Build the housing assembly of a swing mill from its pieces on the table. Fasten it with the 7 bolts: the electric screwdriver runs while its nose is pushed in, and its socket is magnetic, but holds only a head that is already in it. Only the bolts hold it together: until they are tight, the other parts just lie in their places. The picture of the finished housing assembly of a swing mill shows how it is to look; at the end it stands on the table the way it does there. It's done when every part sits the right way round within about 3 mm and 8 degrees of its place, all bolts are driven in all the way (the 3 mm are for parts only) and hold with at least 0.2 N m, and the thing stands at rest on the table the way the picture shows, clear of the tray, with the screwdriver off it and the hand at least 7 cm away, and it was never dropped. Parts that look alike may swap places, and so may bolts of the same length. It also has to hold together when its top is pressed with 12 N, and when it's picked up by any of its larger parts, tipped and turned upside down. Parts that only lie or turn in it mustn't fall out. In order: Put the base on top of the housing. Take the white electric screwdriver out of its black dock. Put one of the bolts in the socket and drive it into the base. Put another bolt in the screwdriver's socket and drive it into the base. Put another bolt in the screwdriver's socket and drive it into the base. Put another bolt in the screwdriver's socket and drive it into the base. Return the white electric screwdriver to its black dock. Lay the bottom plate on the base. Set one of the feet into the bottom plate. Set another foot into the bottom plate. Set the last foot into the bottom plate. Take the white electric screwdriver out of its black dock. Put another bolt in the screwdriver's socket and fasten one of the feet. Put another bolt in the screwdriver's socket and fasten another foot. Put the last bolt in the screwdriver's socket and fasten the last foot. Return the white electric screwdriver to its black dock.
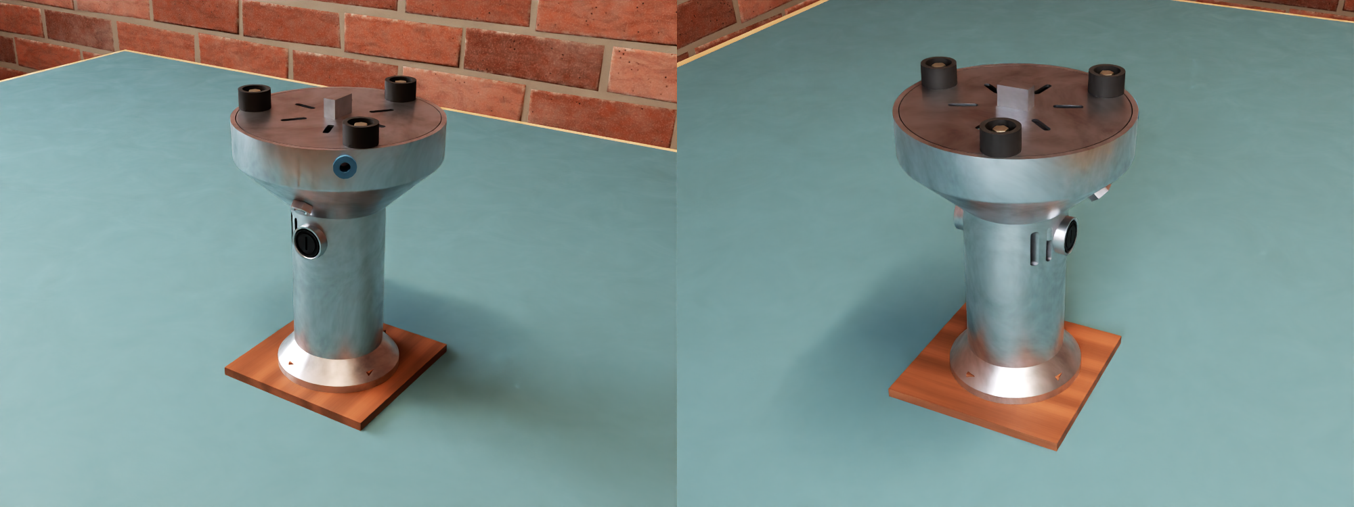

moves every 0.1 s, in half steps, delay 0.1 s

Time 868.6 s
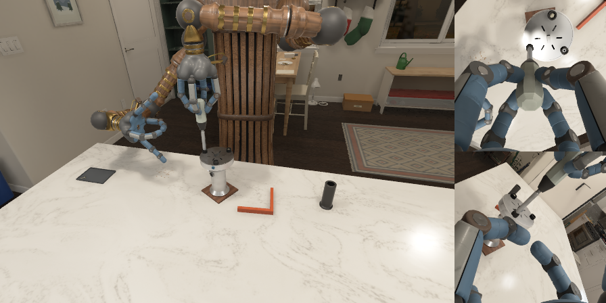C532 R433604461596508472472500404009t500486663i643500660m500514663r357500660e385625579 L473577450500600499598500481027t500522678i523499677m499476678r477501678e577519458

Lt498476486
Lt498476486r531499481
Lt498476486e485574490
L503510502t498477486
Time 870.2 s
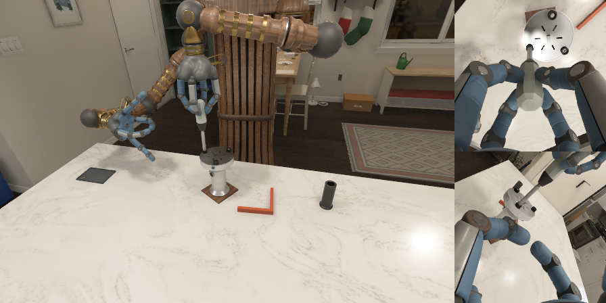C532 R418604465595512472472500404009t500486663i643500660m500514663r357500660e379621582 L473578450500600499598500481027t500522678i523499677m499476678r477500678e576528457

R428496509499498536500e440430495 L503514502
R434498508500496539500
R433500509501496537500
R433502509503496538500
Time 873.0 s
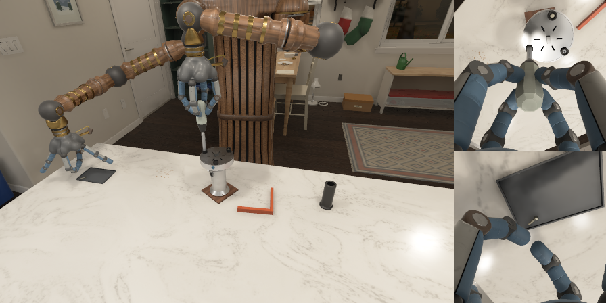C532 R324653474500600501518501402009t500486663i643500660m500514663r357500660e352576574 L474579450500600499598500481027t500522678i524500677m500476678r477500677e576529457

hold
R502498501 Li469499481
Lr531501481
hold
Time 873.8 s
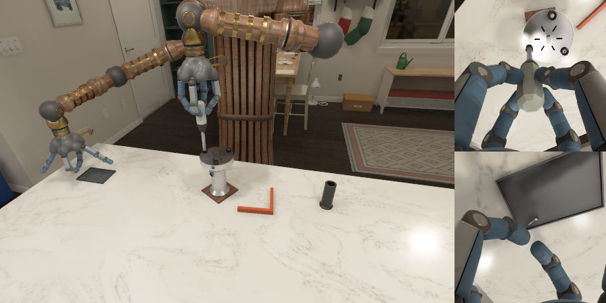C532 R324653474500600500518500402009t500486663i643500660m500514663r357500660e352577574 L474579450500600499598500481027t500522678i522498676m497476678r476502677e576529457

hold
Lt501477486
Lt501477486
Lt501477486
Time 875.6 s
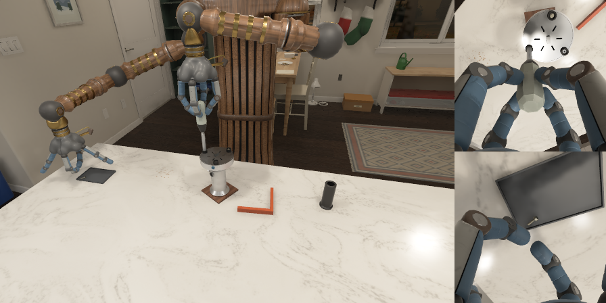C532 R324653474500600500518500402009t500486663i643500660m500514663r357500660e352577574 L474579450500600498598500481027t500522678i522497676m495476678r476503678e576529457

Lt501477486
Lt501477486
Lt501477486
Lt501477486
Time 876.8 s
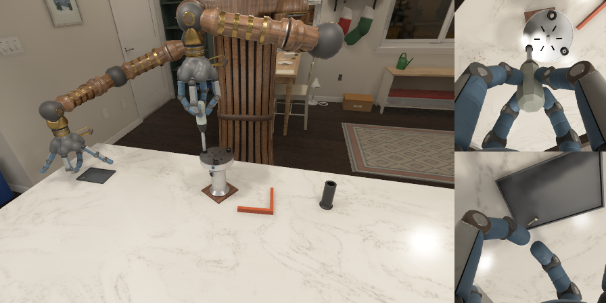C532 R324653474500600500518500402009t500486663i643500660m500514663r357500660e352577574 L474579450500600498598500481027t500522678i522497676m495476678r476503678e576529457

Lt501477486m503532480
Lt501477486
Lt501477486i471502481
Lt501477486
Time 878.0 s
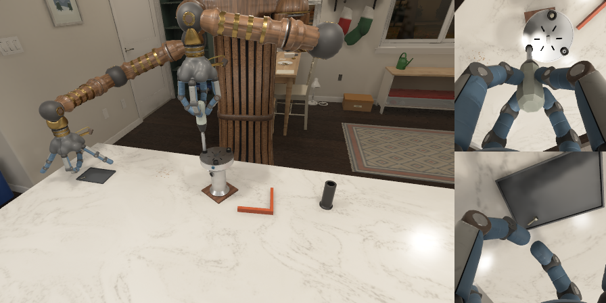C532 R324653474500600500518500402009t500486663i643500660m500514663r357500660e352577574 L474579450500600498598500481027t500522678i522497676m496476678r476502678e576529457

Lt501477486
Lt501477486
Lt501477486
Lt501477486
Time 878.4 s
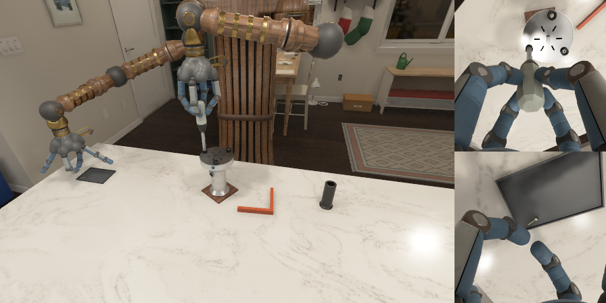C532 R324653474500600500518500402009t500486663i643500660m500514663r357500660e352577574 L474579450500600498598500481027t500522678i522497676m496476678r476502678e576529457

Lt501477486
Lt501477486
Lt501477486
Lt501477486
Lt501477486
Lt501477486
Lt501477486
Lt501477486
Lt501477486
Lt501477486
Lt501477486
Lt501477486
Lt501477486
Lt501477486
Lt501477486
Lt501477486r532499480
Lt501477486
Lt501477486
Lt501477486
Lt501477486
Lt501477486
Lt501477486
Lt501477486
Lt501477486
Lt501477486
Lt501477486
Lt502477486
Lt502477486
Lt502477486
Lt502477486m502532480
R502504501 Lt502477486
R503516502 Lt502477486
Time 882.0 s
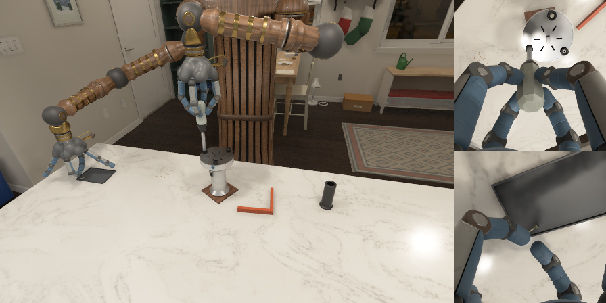C532 R324660474500600500518501402009t500486663i643500660m500514663r357500660e353579574 L474579450500600498598500481027t500522678i522497676m496476678r476502678e576529457

R502522504 Lt502477486
R503510507 Lt502477486
R500502507 Lt502477486
R500500507 Lt502477486
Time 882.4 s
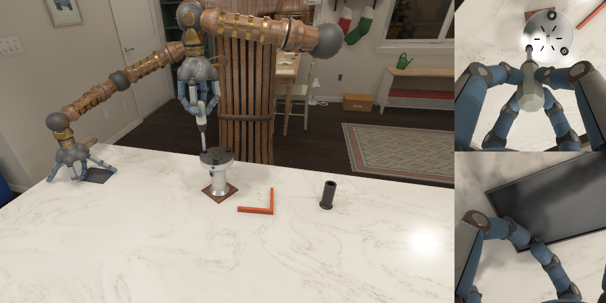C532 R324666475500600500519500402009t500486663i643500660m500514663r357500660e354583574 L474579450500600498598500481027t500522678i522497676m496476678r476502678e576529457

R501502506 Lt502477486
R501502506 Lt502477486
R500500507 Lt502477486
R500500507 Lt502477486
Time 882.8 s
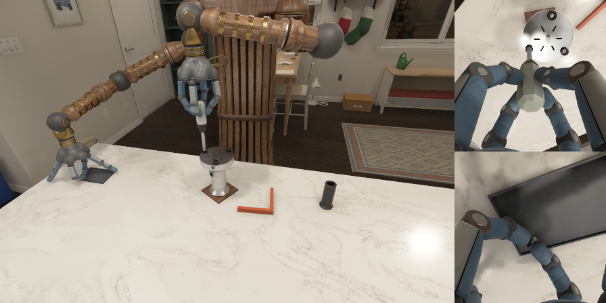C532 R324667476500600500519500402008t500486663i643500660m500514663r357500660e354583575 L474579450500600498598500481027t500522678i522497676m496476678r476502678e576529457

R501500506 Lt502477486
R502500504 Lt502477486
Rm499501500 Lt502477486
R501500503 Lt502477486
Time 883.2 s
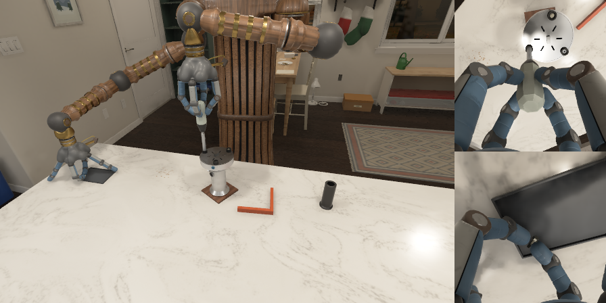C532 R324667477500600500519499402008t500486663i643500660m500514663r357500660e354583576 L474579450500600498598500481027t500522678i522497676m496476678r476502678e576529457

Rt500505500i503500497m500496500r497500497 Lt502477486
R502500501 Lt502477486
Lt502477486
Rt500504500m500495500 Lt502477486
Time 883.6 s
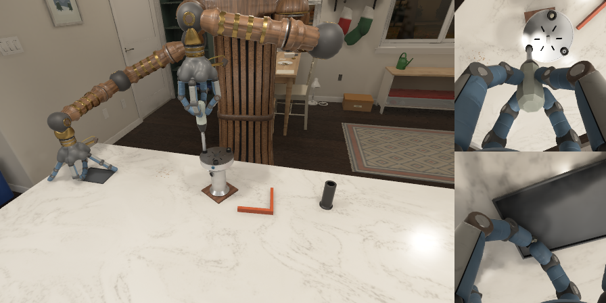C532 R324667477500600500519500402004t500489662i643500660m500512663r357500660e354583577 L474579450500600498598500481027t500522678i522497676m496476678r476502678e576529457

Lt502477486
Rt500501499i502500498m500498498r497500497 Lt502477486
Rt500502497i499500500m500496496r500500499 Lt502477486
Ri498500502r501500501 L501514503t502477486
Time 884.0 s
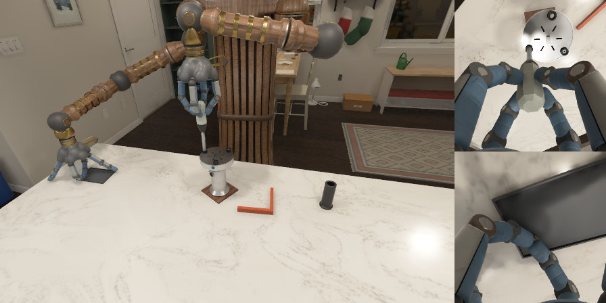C532 R324667477500600500519500402000t500492663i643500660m500509663r358500661e354583576 L474579450500600498598500481027t500522678i522497676m496476678r476502678e576529457

Rt500503498i497500502m500495497r502500501 Lt502477486
Rt500504498i497500503r501500500 Lt502477486
Ri495500504m500494497r503500502 Lt502477486
Ri493500505r508500506 Lt502477486
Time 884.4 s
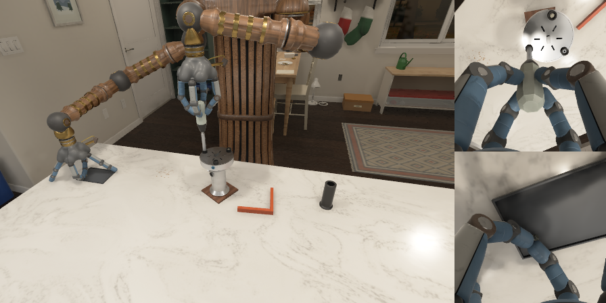C532 R324667477501600500519500402000t500492662i641500662m500509662r362500664e354583576 L474579450500600498598500481027t500522678i522497676m496476678r476502678e576529457

R502500501501500503500i491500507m500495497 Lt502477486
R502498501t500503498i492500506r508500505 Lt502477486
R502498501i492500506m500496497r507500505 Lt502477486
R502496501i494500504m500497498 Lt502477486
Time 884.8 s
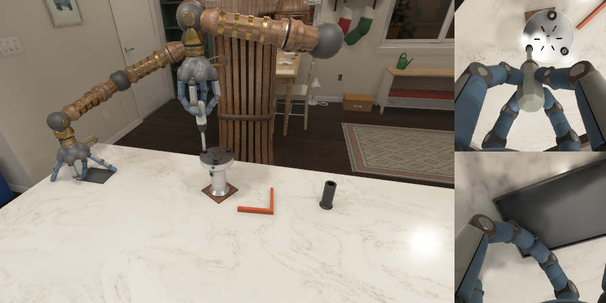C532 R324666477501600500519500402000t500493662i639500664m500508662r367500668e354583576 L474579450500600498598500481027t500522678i522497676m496476678r476502678e576529457

R502494501t500502499r505500503 Lt502477486
R502494501i495500503r501500500 Li471503482m504532480r532498480
R502494501i494500504r499500499
Rr500500499
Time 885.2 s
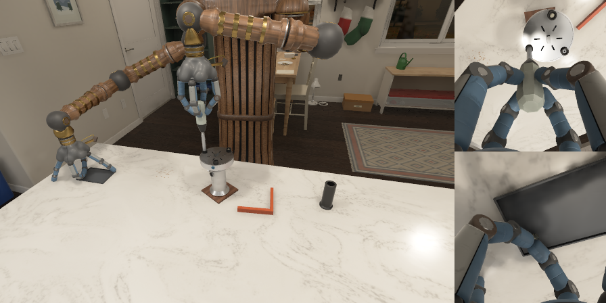C532 R324666477501600500519500402000t500493663i635500666m500508662r372500671e354583576 L473579450500600498598500481027t500522678i522497676m496476678r476502678e576529457

Ri495500503
Ri497500501r500500499
Ri499500501r498500499
Li471502482
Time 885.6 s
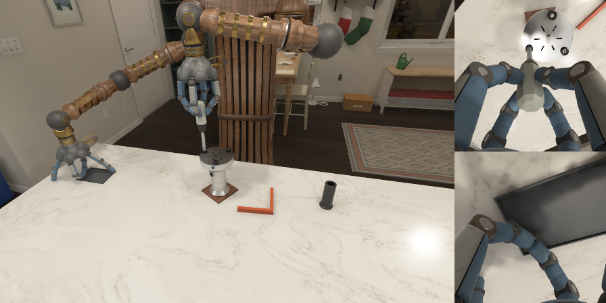C532 R324665477500600500519500402000t500493663i630500670m500508662r372500670e354583577 L474579450500600498598500481027t500522678i522498676m497476678r476502678e576529457

Ri501500499
R503498499i501500499
Rm500498498r499500500
Ri502500499
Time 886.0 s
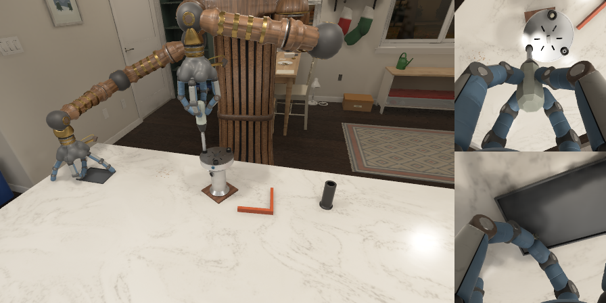C532 R324665477500600500519500402000t500493663i629500670m500508663r369500669e354583576 L473579450500600498598500481027t500522678i522498676m497476678r476502678e576529457

hold
hold
hold
Rr500500499
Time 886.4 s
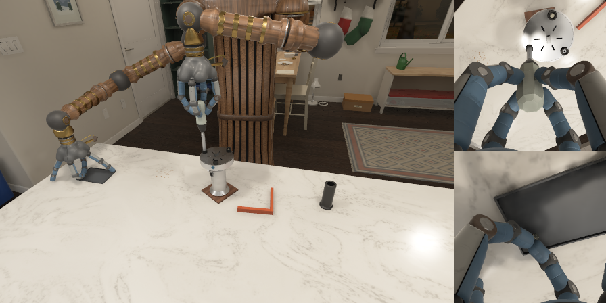C532 R324665477500600500519500402000t500493662i630500669m500509662r368500669e354583576 L474579450500600498598500481027t500522678i522498676m497476678r476502678e576529457

hold
hold
hold
hold
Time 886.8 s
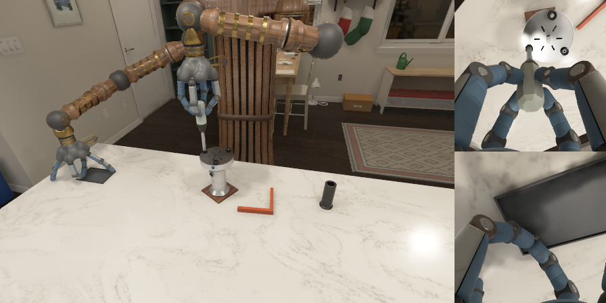C532 R324665477500600500519500402000t500493662i630500669m500509662r369500668e354583576 L474579450500600498598500481027t500522678i522498676m497476678r476502678e576529457

Rr500500501
Lm502532480
hold
hold
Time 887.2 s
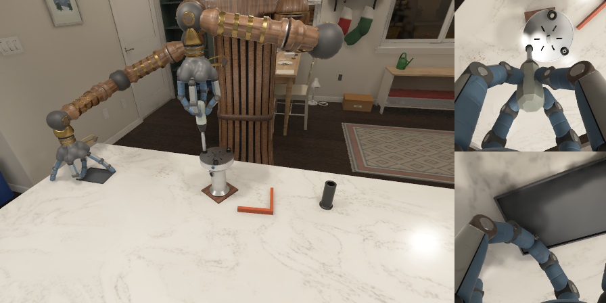C532 R324665477500600500519500402000t500493662i630500669m500509662r368500668e354583576 L474579450500600498598500481027t500522678i522498676m497476678r476502678e576529457

Lr532499480
Rr499500499 Li471501482
hold
Rr500500499
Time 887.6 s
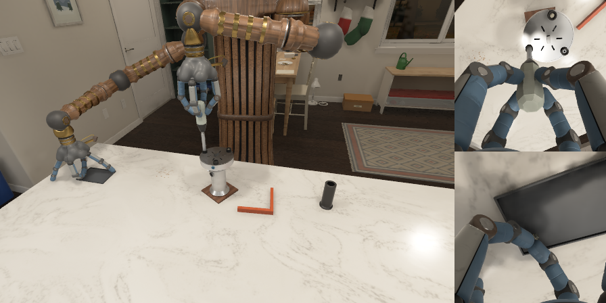C532 R324665477500600500519500402000t500493662i630500669m500509662r368500669e354583576 L474579450500600498598500481027t500522678i522498676m497476678r476502678e576529457

Rr501500500
hold
hold
hold
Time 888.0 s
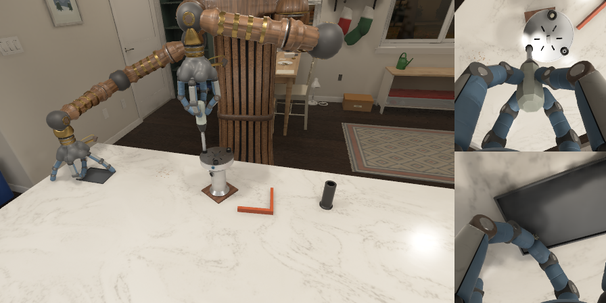C532 R324665477500600500519500402000t500493662i630500669m500509662r369500668e354583576 L474579450500600498598500481027t500522678i522498676m497476678r476502678e576529457

hold
hold
hold
hold
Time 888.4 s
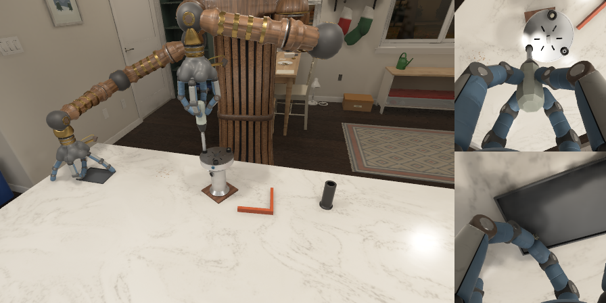C532 R324665477500600500519500402000t500493662i630500669m500509662r369500668e354583576 L474579450500600498598500481027t500522678i522498676m497476678r476502678e576529457

hold
hold
hold
hold
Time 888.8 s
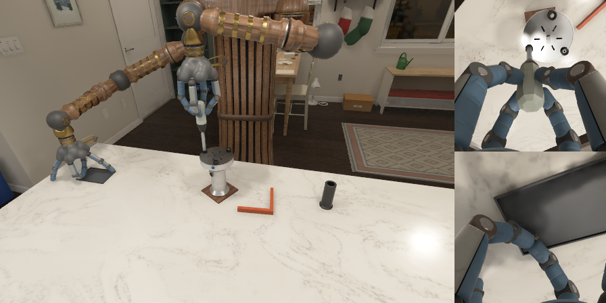C532 R324665477500600500519500402000t500493662i630500669m500509662r369500668e354583576 L474579450500600498598500481027t500522678i522498676m497476678r476502678e576529457

hold
hold
Rm500498499
hold
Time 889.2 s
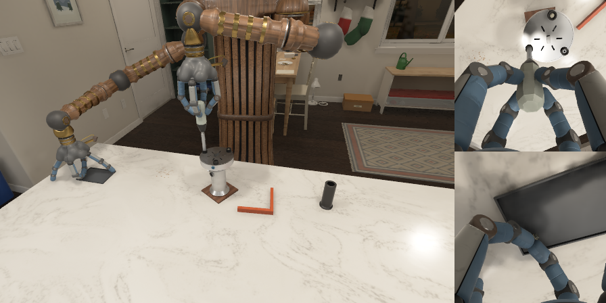C532 R324665477500600500519500402000t500493662i630500669m500509662r369500668e354583576 L474579450500600498598500481027t500522678i522498676m496476678r476502678e576529457

hold
hold
hold
hold
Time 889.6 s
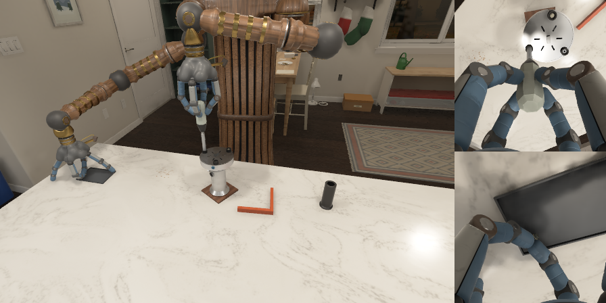C532 R324665477500600500519500402000t500493663i630500669m500509663r369500668e354583576 L474579450500600498598500481027t500522678i522498676m496476678r476502678e576529457

hold
hold
hold
hold
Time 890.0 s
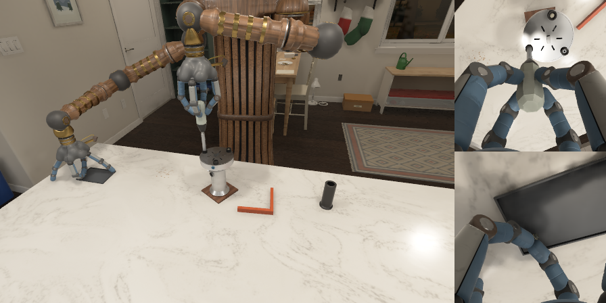C532 R324665477500600500519500402000t500493663i630500669m500509663r369500668e354583576 L474579450500600498598500481027t500522678i522497676m496476678r476502678e576529457

hold
hold
hold
hold
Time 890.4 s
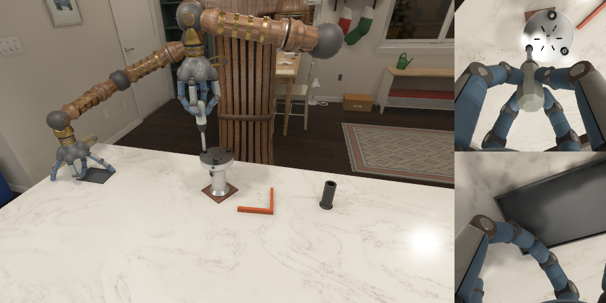C532 R324665477500600500519500402000t500493663i630500669m500509663r369500668e354583576 L474579450500600498598500481027t500522678i522497676m496476678r476502678e576529457

hold
hold
hold
R502492501e497492493 L502494504
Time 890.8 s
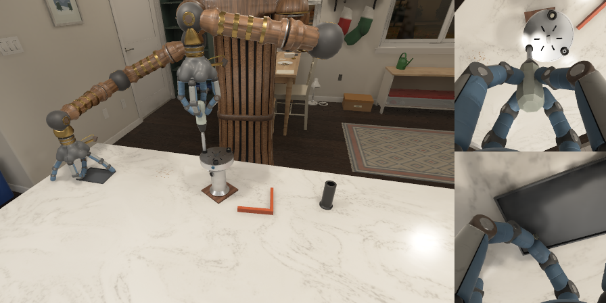C532 R324665477500600500519500402000t500493663i630500669m500509663r369500668e354583576 L474579450500600498598500481027t500522678i522497676m496476678r476502678e576529457

R502480501 L499454502
R504460501 L491420506e479436510
R513442502500502500500 L481410514i470501481e470410516
R526430501498506499500 L470418518
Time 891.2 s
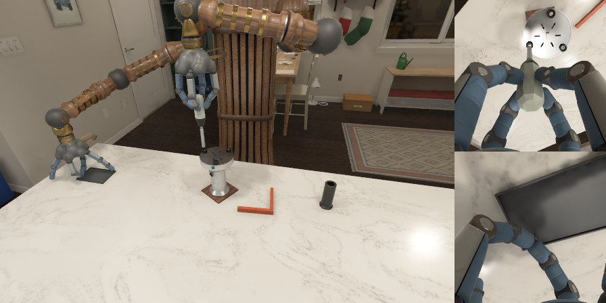C532 R324661477500600500519500402000t500493663i631500669m500509663r369500668e353580577 L472571449500600499598500481027t500522678i522498677m497475678r476502678e574523458

R546426497498510499500 L459430513
R559426492497512493500e494480501 L455440508e440466512
R563424490493512485500 L457448509500500500500
R563422493489512478500 L460450512
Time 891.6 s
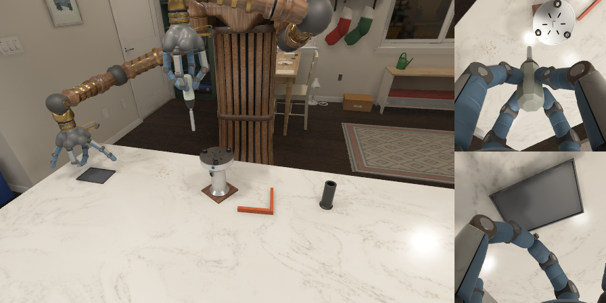C532 R331648476501600499513499401000t500493663i631500669m500509663r369500668e351576580 L465557452500600499598500481027t500522678i522498677m497475678r476502678e565511461

R564428496486512471500 L459452513
R563434497486512468500e504514512 L456454514
R560440498487512466500 L458458512r532500480
R556444500485512465500 L458460512e444476522
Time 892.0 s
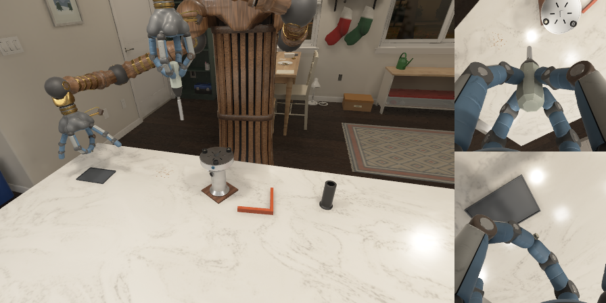C532 R347630474519597488502487401000t500493662i631500669m500509663r369500668e351577585 L454545454500600499598500481027t500522678i522498677m497475678r476502678e553505464

R557452498485512465500 L459460513
R556458497487510466500 L464462514
R556460497487510466500 L474472509
R557462495488510465500e516538509 L485482507
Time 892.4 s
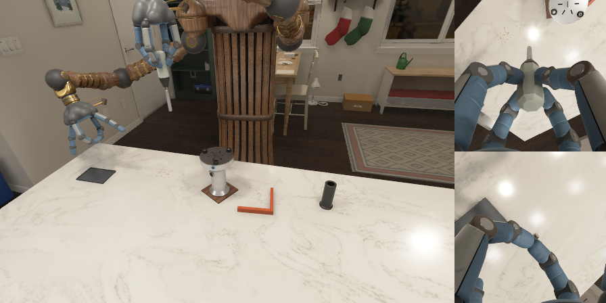C532 R359619473540588476489478403000t500493662i631500669m500509663r369500668e353583589 L444537457500600500598499481027t500522678i522498677m497475678r476502678e543500469

R557464495488510465500
R556468497488508465500
R557474498488508465500
R558478497489508463500
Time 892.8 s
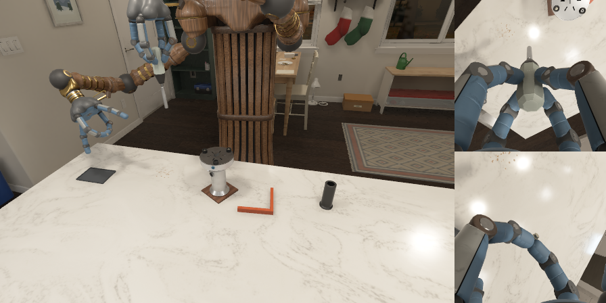C532 R370612472556576466477475406000t500493662i631500669m500509663r369500668e357593592 L442536457500600499598500481027t500522678i522498677m497475678r476502678e540500470

R558478497491508464500e533552506
R560478498491506464500
R560480498491506464500m500498499 L503496502
R560484498491506464500
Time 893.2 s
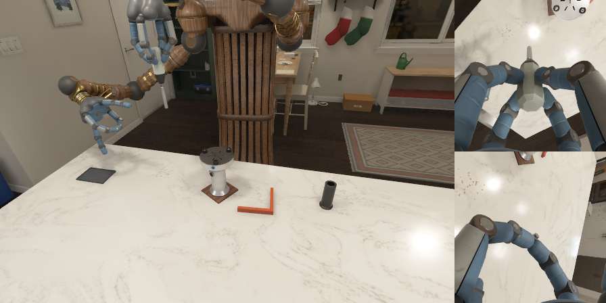C532 R384606471572554456463476410000t500493662i631500669m500508662r369500668e365604594 L442536457500600499598500481027t500522678i522498677m497475678r476502678e540499470

R558486497491504464500e548558501
R557488498491504464500 Lt500477487m501533480
R557490498491504464500
R560492498492502463500
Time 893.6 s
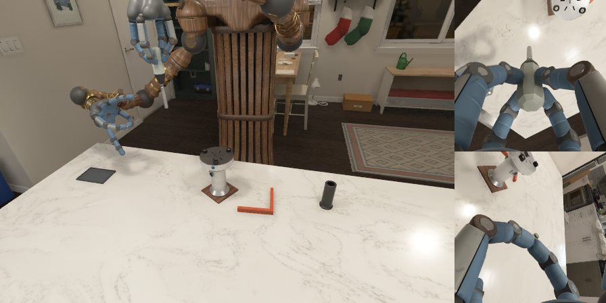C532 R395602469581533451455481413000t500493663i631500669m500508663r369500668e376618595 L442536457500600499598500481027t500522678i522498677m497475678r476502678e540500470

R560494498493500464500
R557498498492500465500e568554493 Lm502533479
R558502497492500465500
R561504496492500465500t500502498
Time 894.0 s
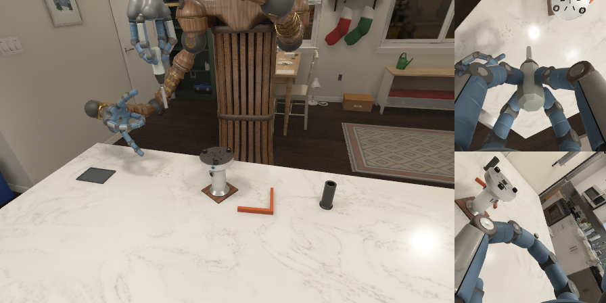C532 R410600468585505448449490415000t500493663i631500669m500508663r369500668e391631595 L442536457500600499598500481027t500522678i522497677m496476678r476503678e540500470

R566502492492498465500e582548486
R568500486493498471500 Lt500477486
R568500476496498481500 Li471502481r532499479
R567500471
